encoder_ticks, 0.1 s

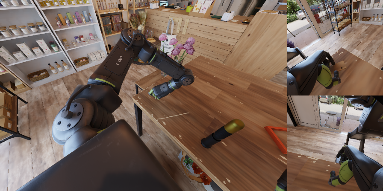R joints 109 35 -125 94 -56 106 67, 369 -279 114, -4 -47 -88, -99 12 -1, 32, tips 15 15 109, 16 79 109, 6 43 74, -10 41 66, -21 39 60. L joints 105 37 -128 95 102 -102 -146, 414 330 60, 14 33 -93, 92 -40 0, 12, tips 17 -28 106, 17 -65 108, 7 -45 63, -10 -42 56, -21 -41 51. Torso joints 323. Base. Head 49 48. Camera 74 60 529, 43 50 -75, 76 -65 0
3288,2441,621,3123,1407,3255,2807,32,15,15,109,16,79,109,6,43,74,-10,41,66,-21,39,60,3247,2473,589,3130,3213,885,391,12,17,-28,106,17,-65,108,7,-45,63,-10,-42,56,-21,-41,51,323,0,0,2048,2608,2598

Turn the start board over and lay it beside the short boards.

3289,2441,621,3123,1408,3255,2807,31,15,14,109,16,79,109,6,44,73,-10,41,66,-21,39,60,3277,2474,582,3137,3231,870,384,0,17,-34,104,18,-58,105,7,-45,63,-10,-43,56,-21,-41,51,322,0,0,2048,2607,2597
